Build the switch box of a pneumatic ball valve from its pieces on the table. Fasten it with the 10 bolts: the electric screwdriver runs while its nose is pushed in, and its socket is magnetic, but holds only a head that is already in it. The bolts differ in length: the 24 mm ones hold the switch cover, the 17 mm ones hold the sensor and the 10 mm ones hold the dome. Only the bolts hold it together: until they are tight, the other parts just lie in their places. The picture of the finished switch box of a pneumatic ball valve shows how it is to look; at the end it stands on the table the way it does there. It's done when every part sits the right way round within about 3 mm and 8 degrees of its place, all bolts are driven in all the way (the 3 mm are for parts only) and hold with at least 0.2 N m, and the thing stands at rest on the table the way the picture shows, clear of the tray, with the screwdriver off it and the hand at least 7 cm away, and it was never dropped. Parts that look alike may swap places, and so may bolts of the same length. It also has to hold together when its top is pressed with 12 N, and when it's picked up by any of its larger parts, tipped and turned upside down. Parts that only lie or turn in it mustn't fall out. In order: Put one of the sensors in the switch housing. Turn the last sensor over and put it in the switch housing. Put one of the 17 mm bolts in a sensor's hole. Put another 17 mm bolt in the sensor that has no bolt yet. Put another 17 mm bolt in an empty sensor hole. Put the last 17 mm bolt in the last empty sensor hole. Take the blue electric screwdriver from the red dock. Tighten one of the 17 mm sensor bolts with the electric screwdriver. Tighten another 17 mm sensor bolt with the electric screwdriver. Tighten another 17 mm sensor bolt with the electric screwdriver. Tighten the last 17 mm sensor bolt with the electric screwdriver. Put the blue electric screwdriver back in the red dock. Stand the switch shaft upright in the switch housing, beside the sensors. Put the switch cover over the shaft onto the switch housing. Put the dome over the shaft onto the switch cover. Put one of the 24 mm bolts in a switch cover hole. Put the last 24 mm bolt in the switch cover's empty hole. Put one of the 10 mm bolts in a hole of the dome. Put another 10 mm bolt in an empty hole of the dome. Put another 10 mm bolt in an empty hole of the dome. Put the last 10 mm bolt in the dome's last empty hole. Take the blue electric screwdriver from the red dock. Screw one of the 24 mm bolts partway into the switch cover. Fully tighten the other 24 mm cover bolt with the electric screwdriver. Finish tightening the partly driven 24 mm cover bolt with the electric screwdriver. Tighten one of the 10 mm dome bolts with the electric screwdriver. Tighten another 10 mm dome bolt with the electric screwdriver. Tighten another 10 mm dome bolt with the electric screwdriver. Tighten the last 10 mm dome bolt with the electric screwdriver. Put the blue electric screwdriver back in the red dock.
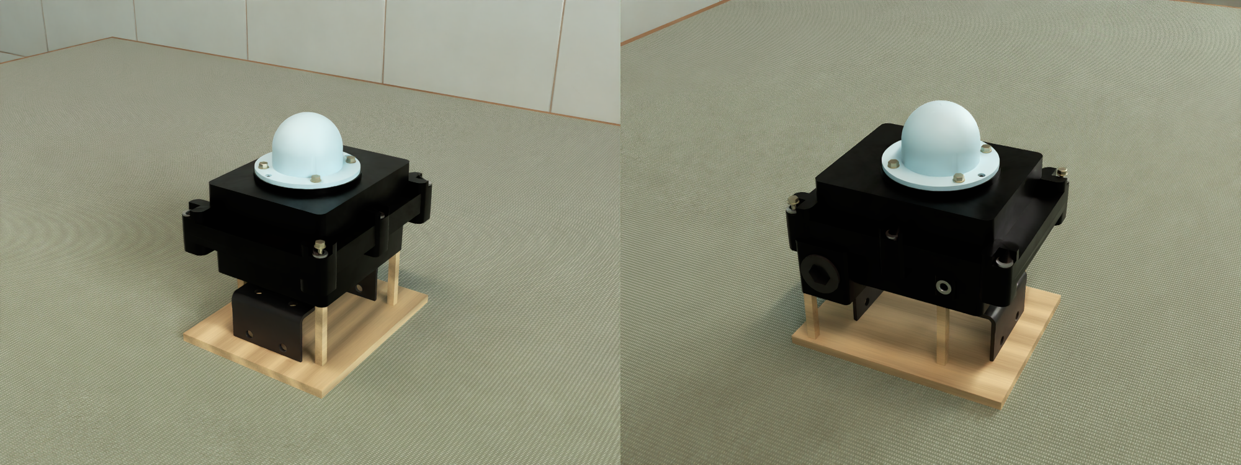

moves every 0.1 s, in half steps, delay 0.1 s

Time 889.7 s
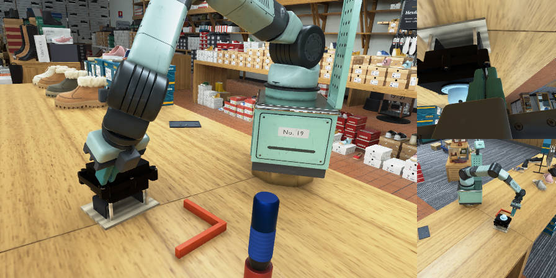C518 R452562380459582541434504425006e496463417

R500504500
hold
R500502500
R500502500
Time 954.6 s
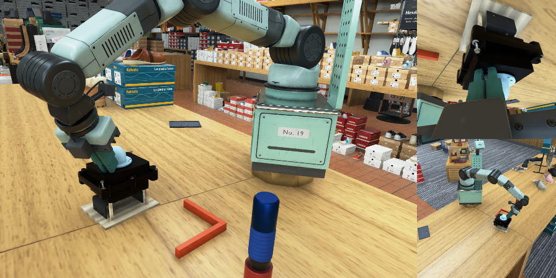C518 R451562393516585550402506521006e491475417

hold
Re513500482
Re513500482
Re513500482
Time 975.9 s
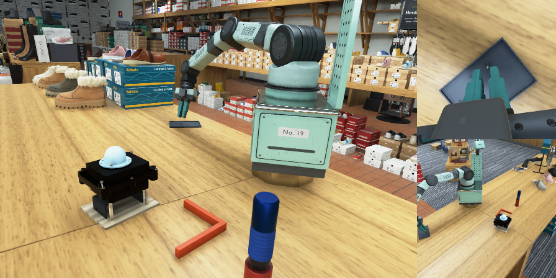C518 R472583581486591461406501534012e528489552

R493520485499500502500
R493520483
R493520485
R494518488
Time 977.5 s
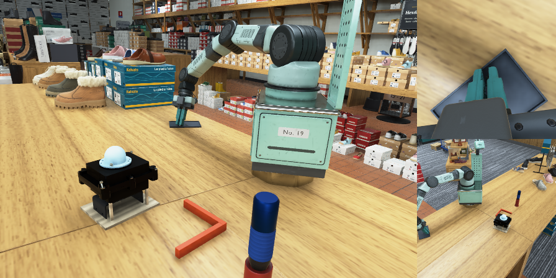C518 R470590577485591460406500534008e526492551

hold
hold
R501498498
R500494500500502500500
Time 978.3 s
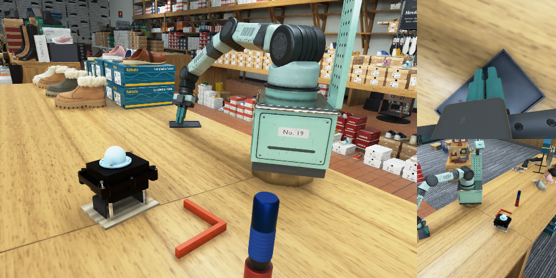C518 R470588577483591461408500539006e527490552

R495494504500528500500
R495498504500534500500
R495500504500534500500
R494498505500534500500
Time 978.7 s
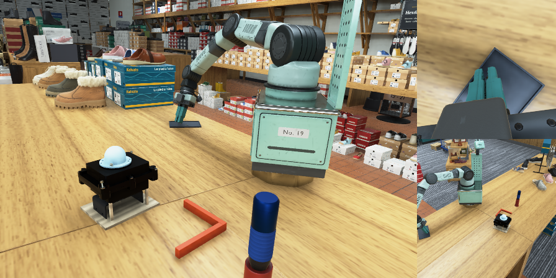C518 R469587577475591466419500559006e530486552

R493500507500534500500
R493502507500532500500
R494504505500528500500
R495506504500522500500
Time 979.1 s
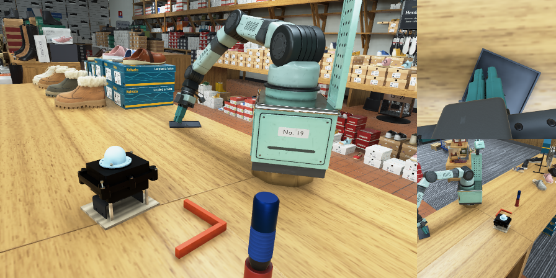C518 R467588579468591472435500576006e531482552

R495508504500514500500
R496510502500508500500
R499510502
R500510500
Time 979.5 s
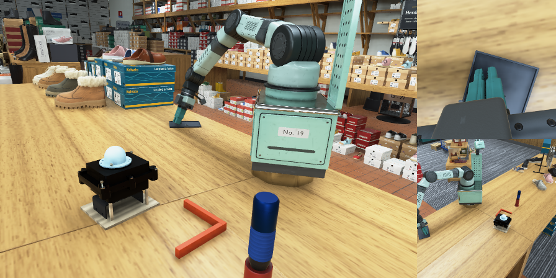C518 R466589579466591476443500582006e531482552

R500508500
hold
R500502500
R500502500500500500507
hold
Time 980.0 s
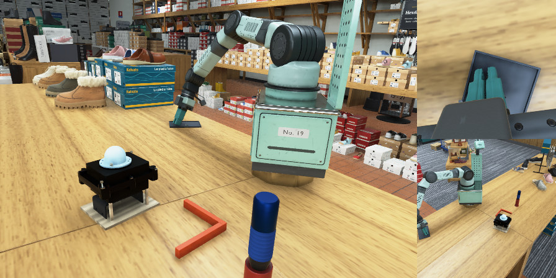C518 R466590579466591476443500582006e531483552

hold
hold
hold
hold
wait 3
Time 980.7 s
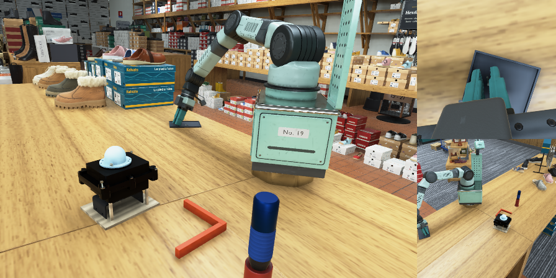C518 R466590579466591476443500582013e531483552

hold
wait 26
R500500500
R500494500
R505482503501500498504
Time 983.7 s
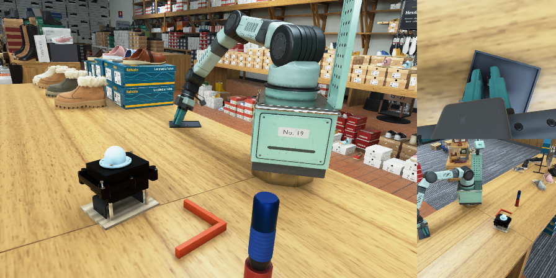C518 R466590579466591476443500582013e531483552

R515468510502500497500
R521462515503500495503
R524462517503500495500
R518474513503500495500
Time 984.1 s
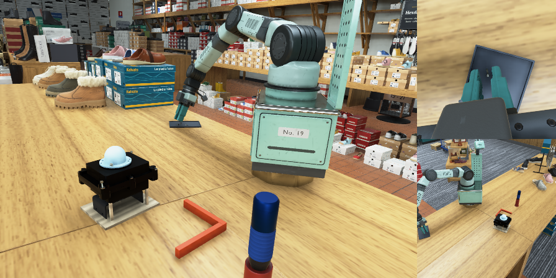C518 R469585581467592477443500582016e532477552

hold
R500498500
hold
hold
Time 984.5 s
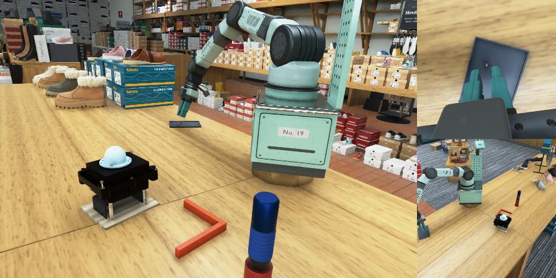C518 R471581583469593479443500582016e533474551

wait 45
R500500500499500502500
R498502499498500503500
R498504499495500507500
R497504498491500513500
R495508497486498520500
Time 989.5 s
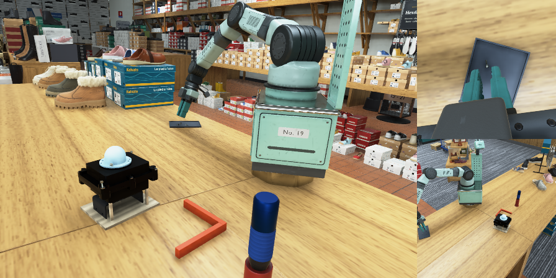C518 R471582583467592477443500582016e534475552

R493512495483498524500
R492512494481500526500
R493512495480500528500
R493512495482500529500
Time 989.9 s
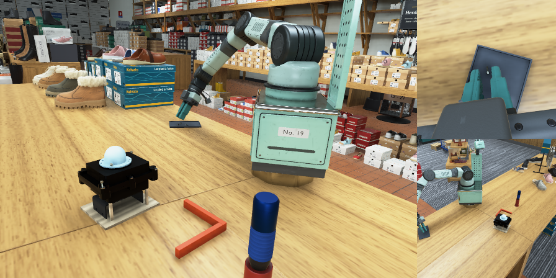C518 R470584582453582466442501582016e542485556

R495514497484500526500
R494514498486500520500
R494512498491500513500
R495510497494500508500
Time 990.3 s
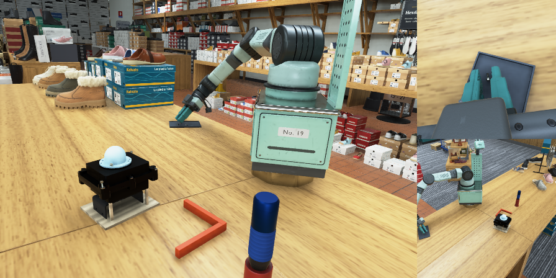C518 R468586581441569458442500581016e548498558

R497508498
R497508498
R498502499
hold
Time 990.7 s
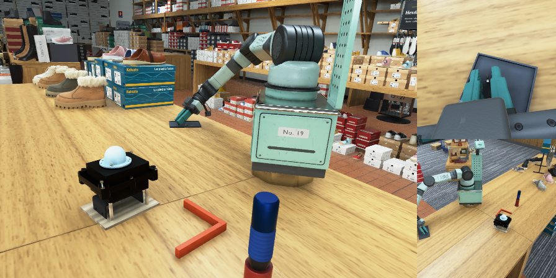C518 R467588580438564455442500581016e548502558

hold
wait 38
R498502499
R498504499
R498506499
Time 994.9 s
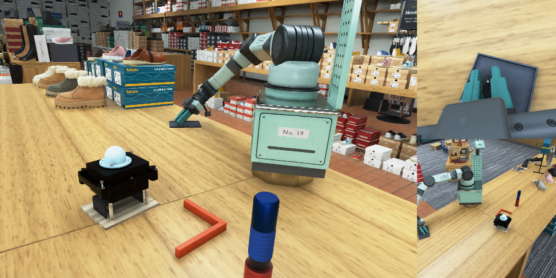C518 R467589580438564455442500581016e548502558

R498504499
hold
R498502499
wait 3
R501502498500500500497
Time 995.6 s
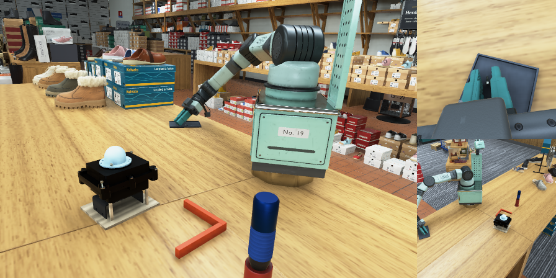C518 R467589580438564455442500581016e548503558

hold
R500502500500500500497
R500502500500500500497
hold
R501500498500500500497
hold
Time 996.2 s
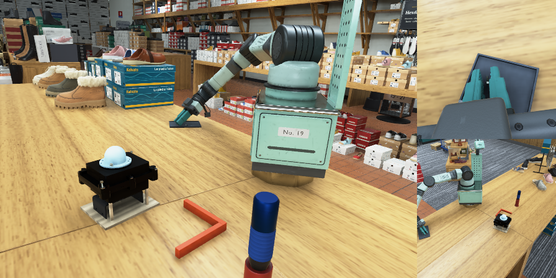C518 R467589580437564455442500581013e548503558

R500500500500500500497
hold
R500500500500500500497
hold
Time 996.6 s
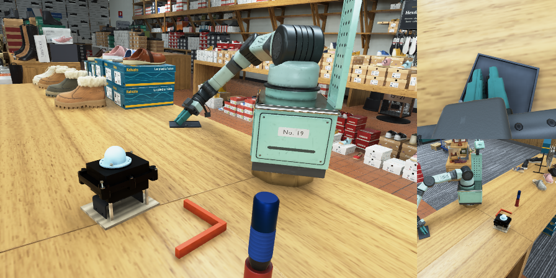C518 R467589580437564455442500581010e548503558

R500500500500500500497
hold
hold
R500502500
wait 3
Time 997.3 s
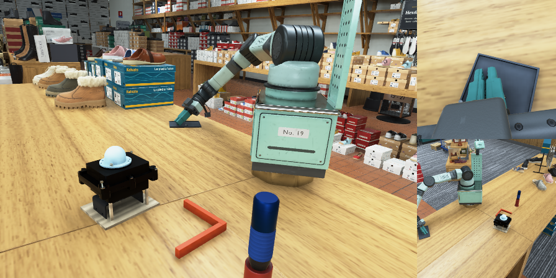C518 R467589580437564455442500581006e548503558

R500500500
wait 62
R500496500
R498492499498500499500
R491484491498500496500
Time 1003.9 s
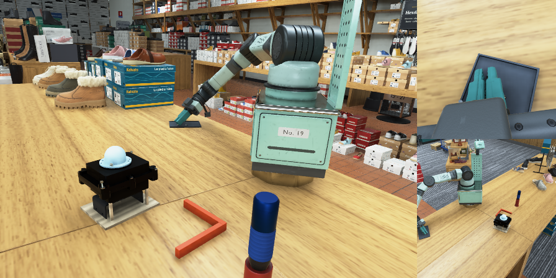C518 R467589580438564455442500581006e548502558

R484476481496500492500
R470470466489502487500
R459466451486504482500
R449466434482506477500
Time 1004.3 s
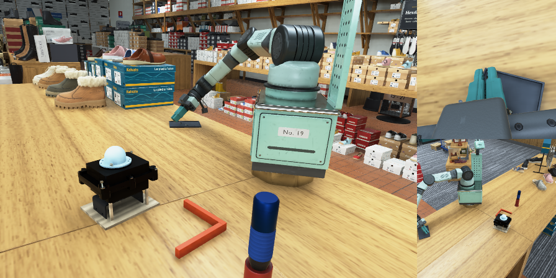C518 R464584576441566453443506582006e545497558

R444466426480508473500
R445468419479510471500
R451470421482510470500
R450470415483510468500
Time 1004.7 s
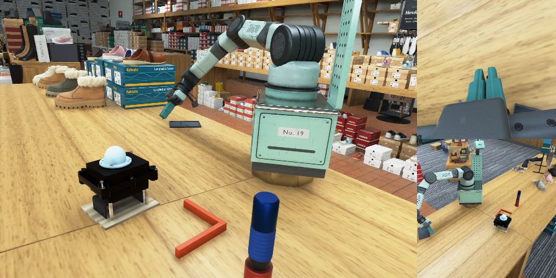C518 R451577559452569447452531582006e534487554

R451472414483510468500
R455474414485512470500
R457472408486512468500
R464474413489514467500
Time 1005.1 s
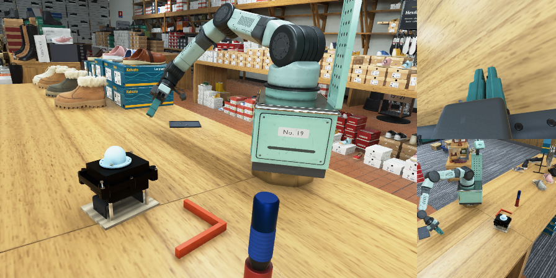C518 R442571540464573442469549581006e520477546

R463474407489514467500
R469478409492514467500
R470478405493516468500
R476478402494516467500
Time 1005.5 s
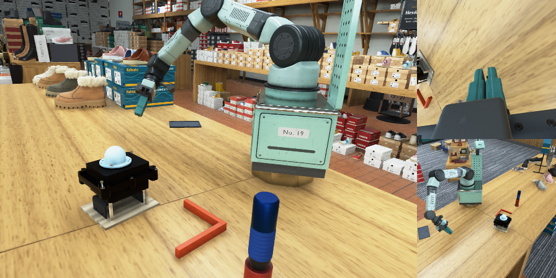C518 R435566521476576440491560580006e509469535

R479478402496518468500
R482480401498518469500
R485482404499520467500
R490482404500520468500
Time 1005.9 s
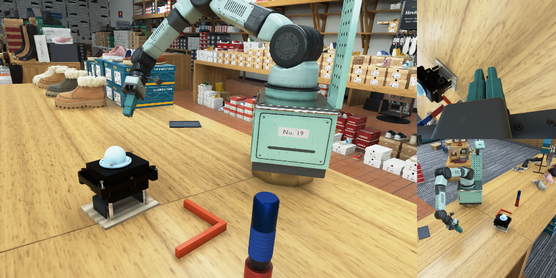C518 R431561500486579441516561578006e499462522

R495482403500520468500
R497482400501522471500
R500484400504522471500
R505484400504522471500
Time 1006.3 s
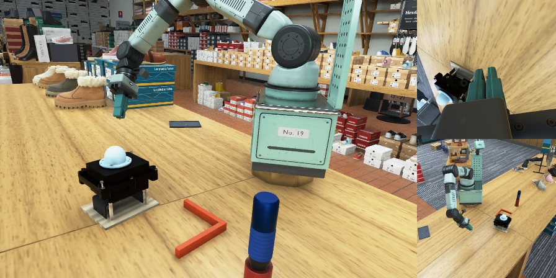C518 R430558482494582443538555575006e493455508

R509486401505522472500
R514488404507524473500
R516486401506524475500
R521488402506526475500
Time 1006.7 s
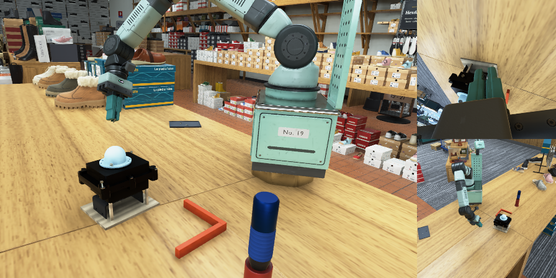C518 R431555461502584446560542568006e490449492

R522488403507526476500
R526490408507526476500
R530490406507526476500
R534494411509528477500
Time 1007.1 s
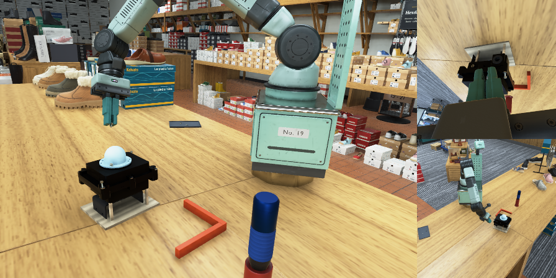C518 R437552440508586450578525557006e490444476

R538496412509526477500
R540500420509526480500
R534506431507524483500
R528512446505518486500
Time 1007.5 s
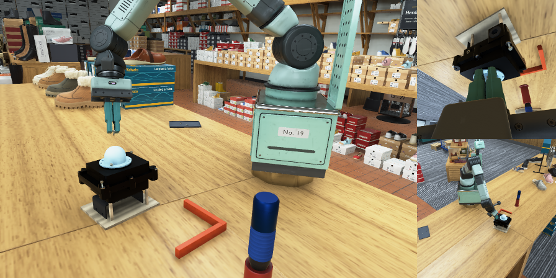C518 R445552420513588454592506539006e492441462

R521520463504512491500
R511522481
R505520493500502500500
R501516498
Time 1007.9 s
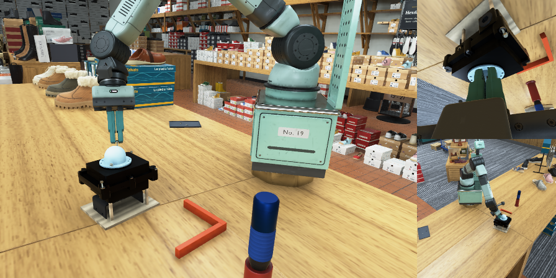C518 R449556413515588456595500532006e492442456

R500510500
hold
R500502500
hold
hold
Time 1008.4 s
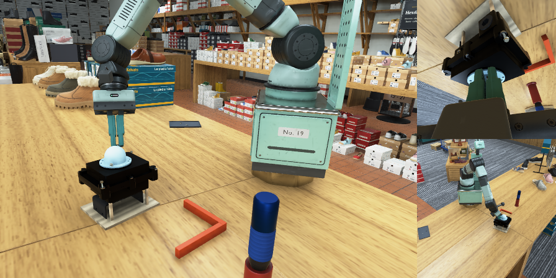C518 R449558413514588455595501532006e491443456

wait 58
R501502498498500499500
hold
R501504496496500499500
R502506494493500500500
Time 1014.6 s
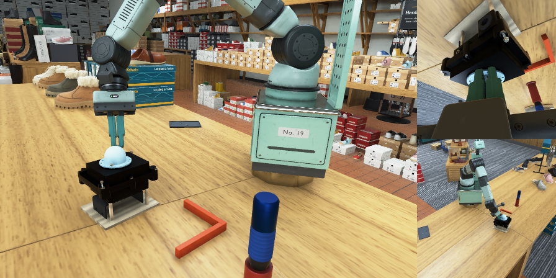C518 R449558413515588454595501532006e490444456

R505508493493500500500
R506508492493500500500
R503508495
R501508498497502500500
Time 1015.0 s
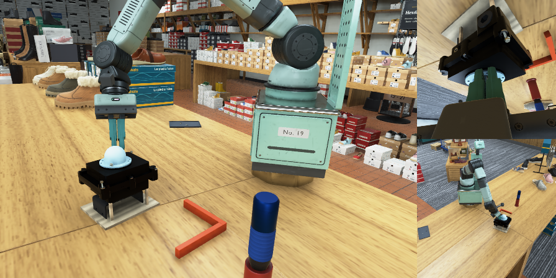C518 R450560411515585450595502532006e489445459

hold
R500504500
R498504499
hold
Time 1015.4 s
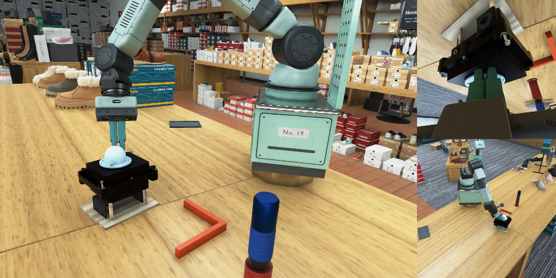C518 R450561411514585449595502531006e488446459

R500502500
hold
hold
hold
R500502500
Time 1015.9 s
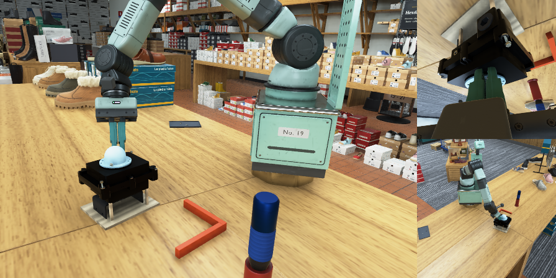C518 R450561411514585449595503531006e488447459

hold
hold
hold
R500502500
